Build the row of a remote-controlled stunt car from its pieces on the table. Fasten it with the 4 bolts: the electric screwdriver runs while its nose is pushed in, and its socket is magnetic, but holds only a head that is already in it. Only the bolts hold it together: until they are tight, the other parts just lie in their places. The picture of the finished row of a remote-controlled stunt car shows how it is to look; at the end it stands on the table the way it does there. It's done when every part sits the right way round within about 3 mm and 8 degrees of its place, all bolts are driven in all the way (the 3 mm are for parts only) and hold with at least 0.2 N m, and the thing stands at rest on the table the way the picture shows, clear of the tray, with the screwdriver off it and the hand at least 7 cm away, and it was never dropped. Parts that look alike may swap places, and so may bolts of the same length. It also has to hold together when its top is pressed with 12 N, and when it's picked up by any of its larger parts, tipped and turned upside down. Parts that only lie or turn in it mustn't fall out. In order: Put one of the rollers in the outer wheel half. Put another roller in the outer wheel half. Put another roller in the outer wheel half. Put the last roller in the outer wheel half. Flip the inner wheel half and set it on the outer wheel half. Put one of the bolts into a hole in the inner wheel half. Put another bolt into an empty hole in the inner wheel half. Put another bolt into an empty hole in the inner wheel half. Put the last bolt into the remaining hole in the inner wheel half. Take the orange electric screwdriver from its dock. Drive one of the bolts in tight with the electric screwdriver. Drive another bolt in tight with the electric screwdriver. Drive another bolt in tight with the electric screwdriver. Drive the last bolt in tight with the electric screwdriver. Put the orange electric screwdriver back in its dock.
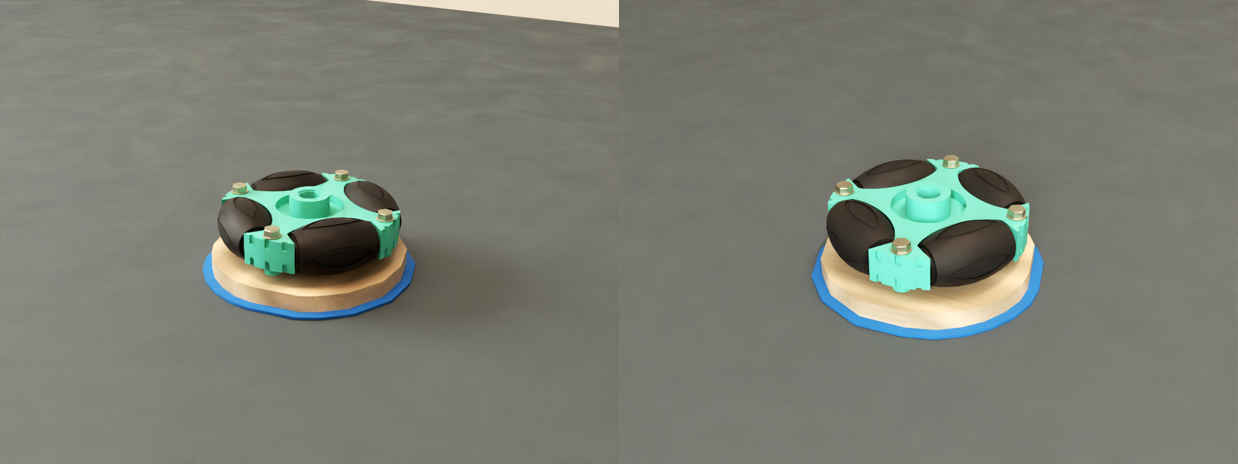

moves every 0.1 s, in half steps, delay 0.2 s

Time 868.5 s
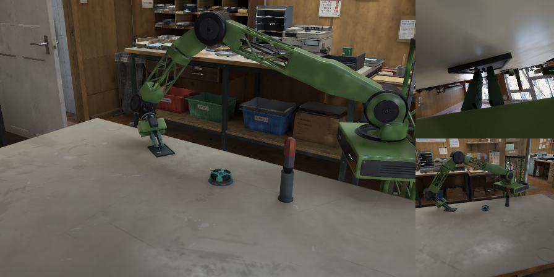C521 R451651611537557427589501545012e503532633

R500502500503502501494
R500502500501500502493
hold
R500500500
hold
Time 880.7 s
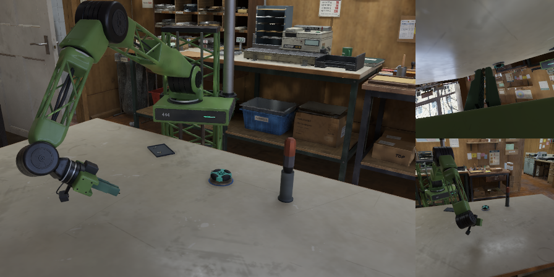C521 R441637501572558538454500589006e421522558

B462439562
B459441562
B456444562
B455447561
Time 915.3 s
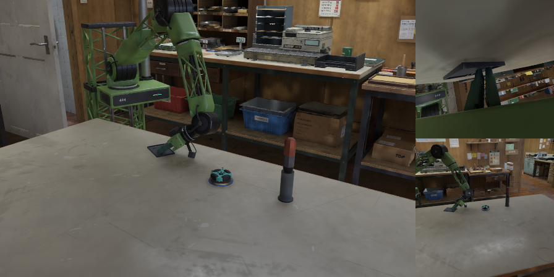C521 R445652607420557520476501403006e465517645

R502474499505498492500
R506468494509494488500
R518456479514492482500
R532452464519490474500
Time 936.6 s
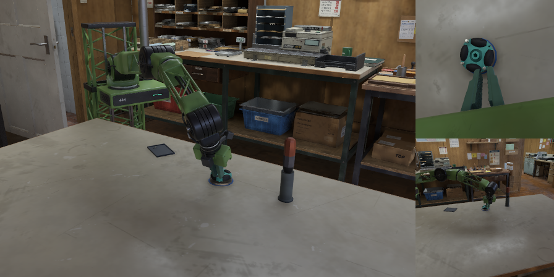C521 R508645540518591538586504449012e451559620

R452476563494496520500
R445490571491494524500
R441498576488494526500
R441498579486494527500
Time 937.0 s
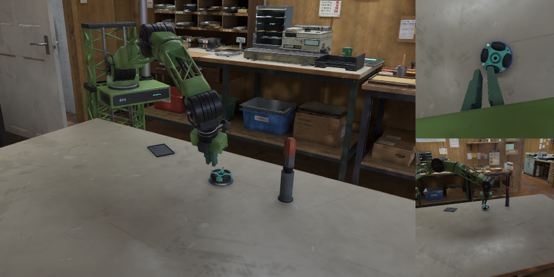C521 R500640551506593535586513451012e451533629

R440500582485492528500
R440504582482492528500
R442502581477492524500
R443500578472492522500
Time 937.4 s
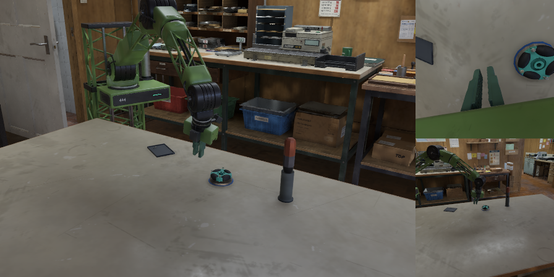C521 R486640569485596524585525453012e452511641

R442498574469494519500
R446498569468494517500
R449498562467492516500
R456498558467492511500
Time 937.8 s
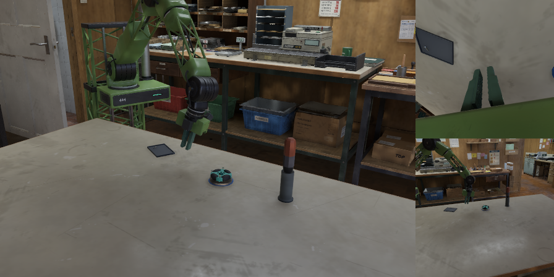C521 R473640586470595502583527451012e453493655

R462498552470494509500
R467498546472494508500
R473500543474494507500
R474500542475494506500
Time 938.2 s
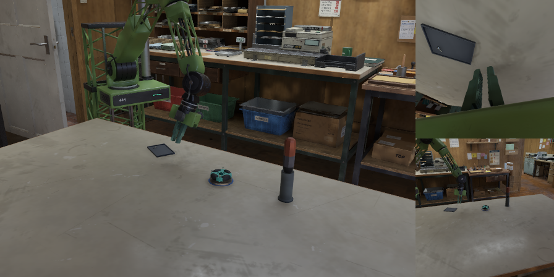C521 R463639598463590478583522449012e454483665

R473500540474496504500
R473500540474496504500
R471502541473494505500
R468502543473494505500
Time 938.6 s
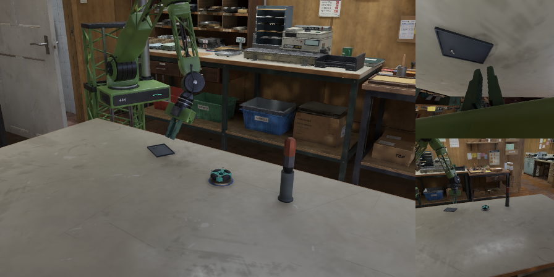C521 R457639607461583460585515449012e457480670

R468506548470494505500
R465512550467494504500
R471520544470494505500
R481524530476494503500
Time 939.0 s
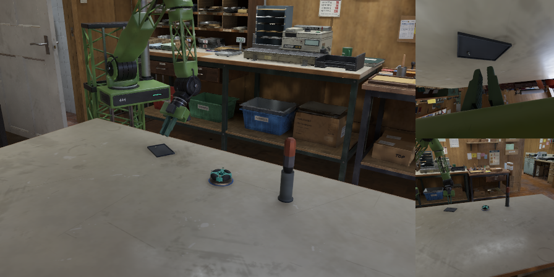C521 R450640617461570441587507451012e463483672

R492526517482496502500
R495522508
R498516501497500502500
R500512500
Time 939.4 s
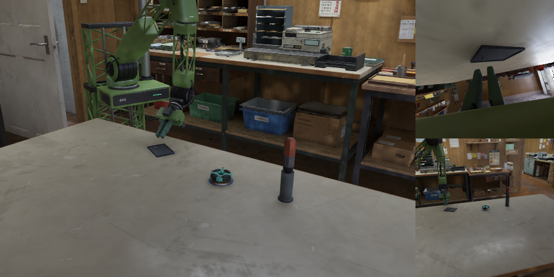C521 R446645623463559429589500454012e471493668

R503510501
hold
hold
hold
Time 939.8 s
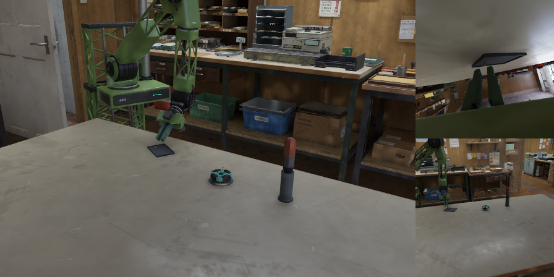C521 R446647624462558428589501454012e473496667

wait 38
R497500495500502500500
R494502490500504500500
R491504485500508500500
R488504481500510500500
R485504476500512500500
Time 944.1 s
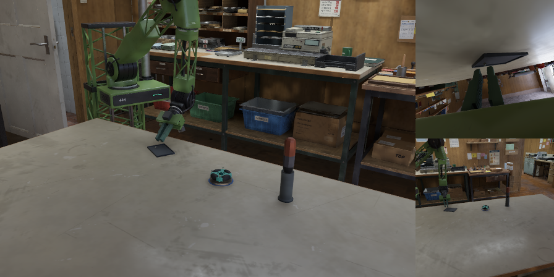C521 R445648622460558429587501451012e472496666

R481506474500514500500
R485508476500512500500
R491510485
R496510493498502501500
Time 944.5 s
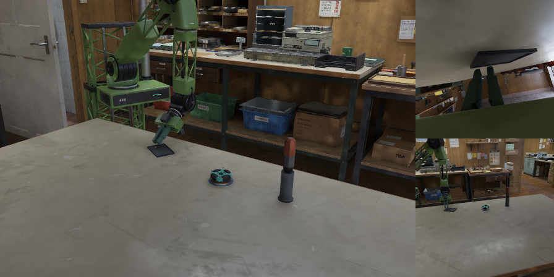C521 R442649617454558433582501443012e469497662

R498510497
hold
hold
hold
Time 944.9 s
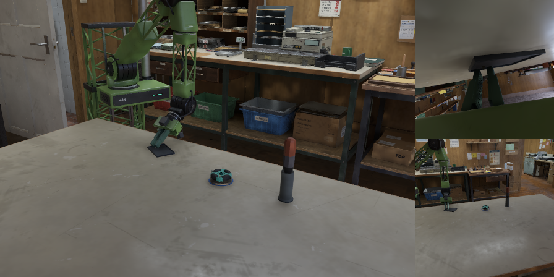C521 R441651615452558434581501442012e470500661

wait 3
R501502502
R501504502
R501504502
R500504500
hold
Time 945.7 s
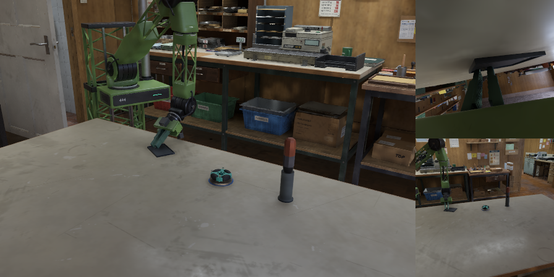C521 R441651615452558434581501442012e470500661

R500502500502500499494
R500502500502500499494
R500502500500500500492
hold
hold
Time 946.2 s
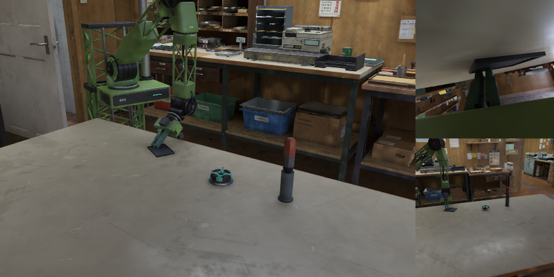C521 R441652615452558434581501442006e470500661

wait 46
R500498500
R500492500
R500484500
R500476500
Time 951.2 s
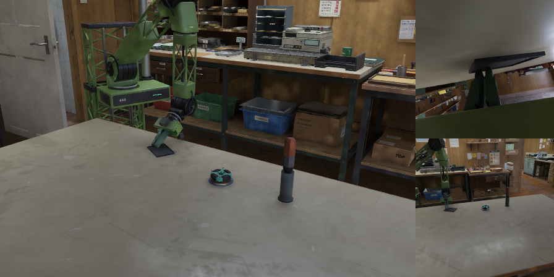C521 R441651615452558434581501442006e470499661

R498466501
R498454501
R500450500
R502460499
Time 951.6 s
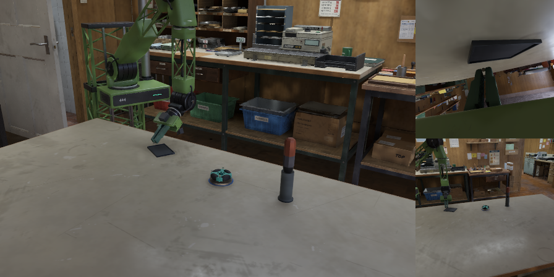C521 R441643616452558434581500442006e466492665

R501476497
R499490498
hold
hold
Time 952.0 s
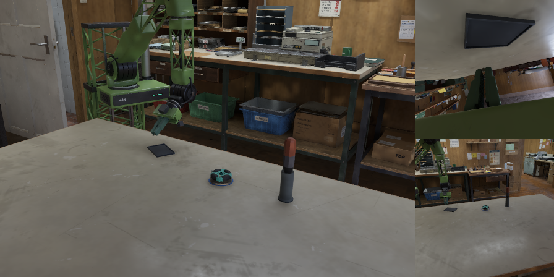C521 R441637615452558434581501442006e464486669

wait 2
B503501498
B513505493
B527510486
B539515479
B548519474
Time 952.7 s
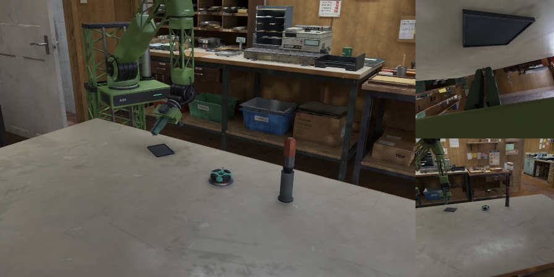C521 R442637612452558434581500441006e466486663

B552522471
B553524471
B549523473
R500500500 B542521476
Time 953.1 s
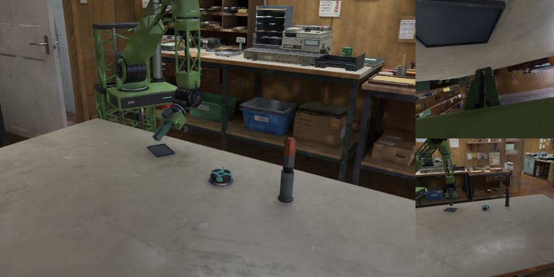C521 R446637594446558439575501434006e475486642

B531517481
B519511488
hold
hold
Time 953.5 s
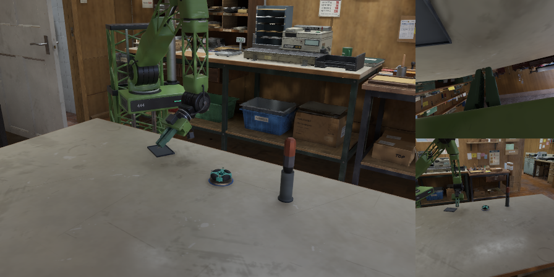C521 R451637581442558443571501429006e482486629

hold
hold
hold
hold
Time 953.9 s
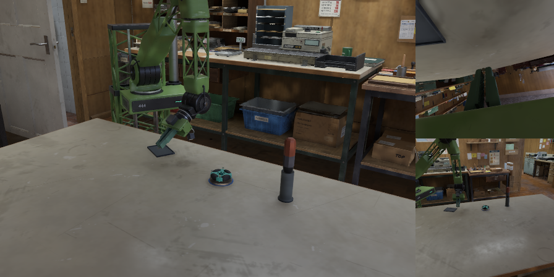C521 R450637580442558443571500429006e481486629

hold
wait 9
R502500499499502498500
R507500496497506495500
R510500494494510490500
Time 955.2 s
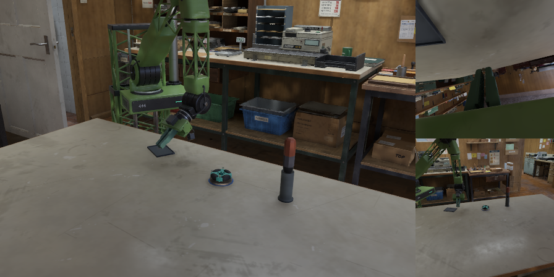C521 R450637580442558443570500429006e482486629

R514500492492512486500
R518500491487520480500
R525502487481528474500
R532502483478534469500
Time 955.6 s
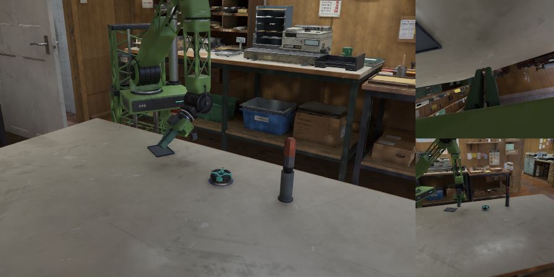C521 R453637579442560444564490423006e482485630

R535500481475538464500
R538500481474542462500
R538502481475544464500
R536502482476544465500
